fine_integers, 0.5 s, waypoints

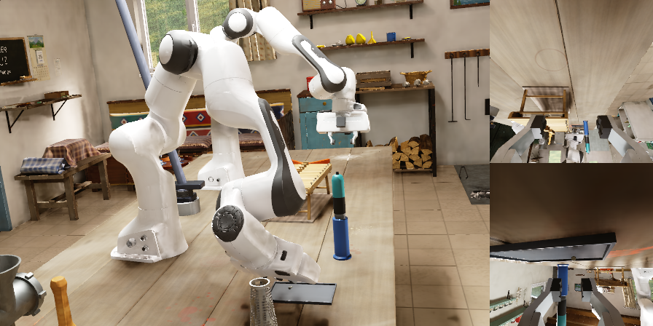R 471 -622 44, 22 67 -70, -95 31 0, 22. L 531 337 164, -5 -42 -91, 99 -11 0, 60. Camera 720 -1784 579, -26 94 -22, 97 24 -9
47073,-62233,4393,-14294,19710,5940,2214,53096,33701,16429,20985,18797,-4600,6015

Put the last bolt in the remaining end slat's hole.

47343,-60634,3325,-14716,19465,6115,1114,53099,33687,16432,20984,18794,-4598,6015
